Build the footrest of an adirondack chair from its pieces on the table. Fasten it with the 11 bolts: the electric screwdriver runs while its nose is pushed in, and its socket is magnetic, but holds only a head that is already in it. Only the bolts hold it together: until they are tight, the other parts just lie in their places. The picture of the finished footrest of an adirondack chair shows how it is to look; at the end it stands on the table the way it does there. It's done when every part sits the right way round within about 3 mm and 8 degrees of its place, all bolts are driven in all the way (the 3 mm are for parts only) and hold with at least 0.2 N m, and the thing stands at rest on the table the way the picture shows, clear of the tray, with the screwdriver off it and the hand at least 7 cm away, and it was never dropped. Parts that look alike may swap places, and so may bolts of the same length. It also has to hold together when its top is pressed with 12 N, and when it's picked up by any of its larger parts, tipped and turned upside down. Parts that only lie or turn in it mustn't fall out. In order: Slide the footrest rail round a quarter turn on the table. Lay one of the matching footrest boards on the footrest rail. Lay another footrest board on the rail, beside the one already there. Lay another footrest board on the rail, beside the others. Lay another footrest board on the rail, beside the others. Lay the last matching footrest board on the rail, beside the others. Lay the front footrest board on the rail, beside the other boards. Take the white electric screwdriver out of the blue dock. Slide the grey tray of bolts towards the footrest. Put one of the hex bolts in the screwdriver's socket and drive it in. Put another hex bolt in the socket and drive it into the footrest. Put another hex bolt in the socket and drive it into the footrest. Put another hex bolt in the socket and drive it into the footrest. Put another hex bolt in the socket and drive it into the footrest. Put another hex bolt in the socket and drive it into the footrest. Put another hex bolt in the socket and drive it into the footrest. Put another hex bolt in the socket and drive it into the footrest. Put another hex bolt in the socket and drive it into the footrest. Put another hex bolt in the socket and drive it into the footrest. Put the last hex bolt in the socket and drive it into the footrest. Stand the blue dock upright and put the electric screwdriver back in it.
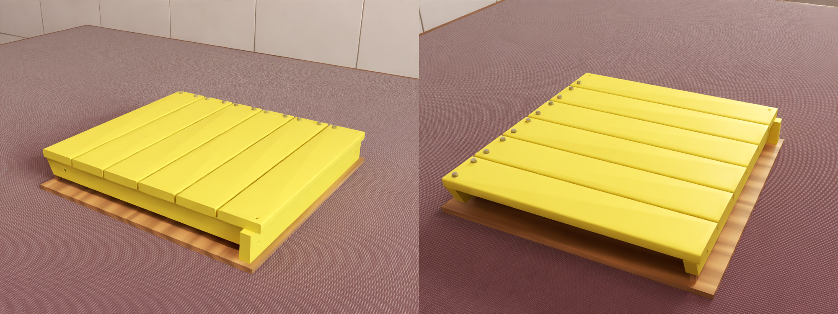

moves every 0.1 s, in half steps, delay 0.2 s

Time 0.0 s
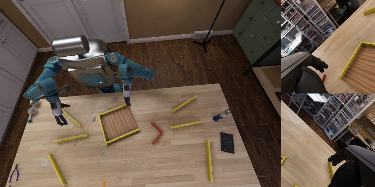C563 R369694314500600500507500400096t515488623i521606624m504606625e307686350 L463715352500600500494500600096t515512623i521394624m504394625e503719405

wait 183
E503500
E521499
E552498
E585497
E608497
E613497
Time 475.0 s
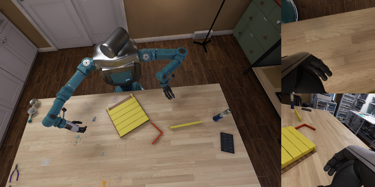C563 R376739307520592534574509434035t515522624i521572625m505572626e334724368 L552756368556536425522407472044t515483625i521424626m504424625e572714449

hold
hold
hold
hold
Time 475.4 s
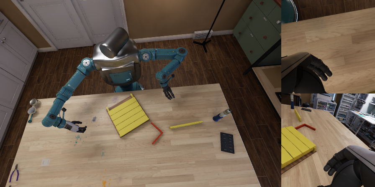C563 R375739307520592534574509434035t515522624i521572625m505572626e333724368 L552755368556536425522407472044t515483625i521424626m504424625e572714449

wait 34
Lt500498500i500501500m500501500
L501500497498498501500t500493500i500506500m500505500
L501500497499496503500
L502500492497492506500t500495500i500506500m500505500
L505500488496486509500t500498499i500503499m500501499
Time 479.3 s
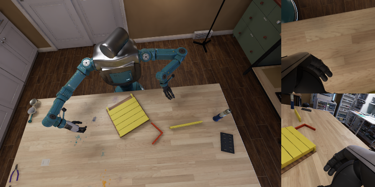C563 R375739307520592534574509434035t515522624i521572625m505572626e333724368 L552755368556536426523407473035t515478625i521428626m504427625e572714449

L506500483495480515500t501492498i500506499m500503499
L509500479494476517500t501486497i500509498m500505499
L509500476492472518500t501484496i500510498m500506499
L510500473491470521500t501488497i500508498m500505499
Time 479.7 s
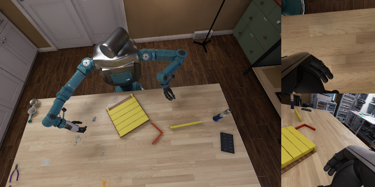C563 R375739307520592534574509434035t515522624i521572625m505572626e333724368 L554756365562539432535409480021t516469623i521436624m504431624e572718446

L512498472490470522500t499511503i500493502m500498501
L512498472491470521500
L510498473490470519500
L512498472490470519500
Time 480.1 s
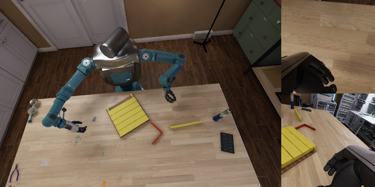C563 R375739307520592534574509434035t515522624i521572625m505572626e333724368 L556756360569545444552414495021t515470624i521435625m504433625e571724441

L513498474491472521500i500499500
L513500474491472521500
L510500473490470522500
L510498473489470520500
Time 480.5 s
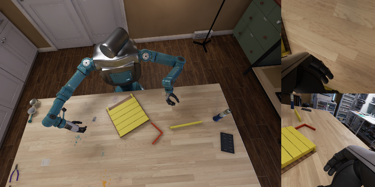C563 R375739307520592534574509434035t515522624i521572625m505572626e333724368 L559756355573553456563424513027t515474625i521432626m504432625e569728436

L511498475490470519500
L511498475491470521500
L512498472491470521500
L513496474490472519500
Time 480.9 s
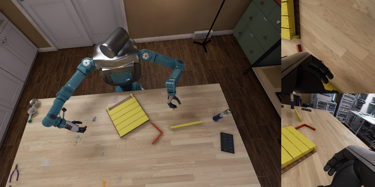C563 R375739307520592534574509434035t515522624i521572625m505572626e333724368 L561756350572562469569435533028t515475625i521432626m504432625e567731432

L513498474490472519500
L515498473491470521500
L515498473491470521500
L512498472489470520500
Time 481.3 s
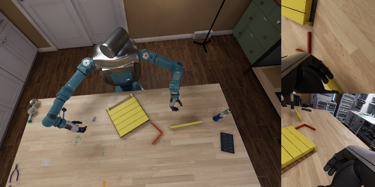C563 R375739307520592534574509434035t515522624i521572625m505572626e333724368 L564756345568571480569449551028t515475625i521432626m504432625e565734427

L513498474489470520500
L513500474491472521500
L516500475491472521500
L517500477490470519500
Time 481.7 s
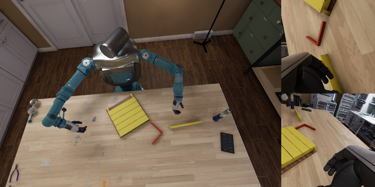C563 R375739307520592534574509434035t515522624i521572625m505572626e333724368 L566756339559580488563463569028t515475625i521432626m504432625e563735423

L517498477490470519500
L516498475491470521500
L516498475491470521500
L516498475490470519500
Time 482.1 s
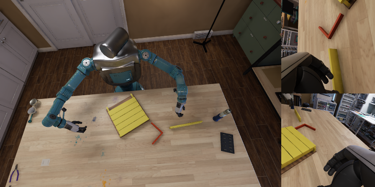C563 R375739307520592534574509434035t515522624i521572625m505572626e333724368 L569756335548587495550477583028t515475625i521432626m504432625e561737419

L517496477489472520500
L517498477489472520500
L516498475490470519500
L515500473491470521500
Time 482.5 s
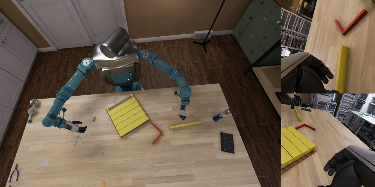C563 R375739307520592534574509434035t515522624i521572625m505572626e333724368 L572756330535594498534490593028t515475625i521432626m504432625e560737416

L516500475491470521500
L517500477490470519500
L517500477490470519500
L515502478491470521500
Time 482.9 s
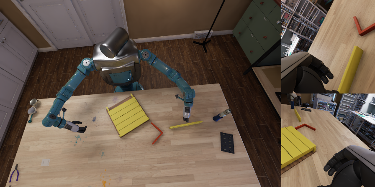C563 R375739307520592534574509434035t515522624i521572625m505572626e333724368 L575756324521598498513499599028t515475625i521432626m504432625e557738412

L513506479490472519500
L514508480491474517500
L511518482492480514500
L507530484495484512500
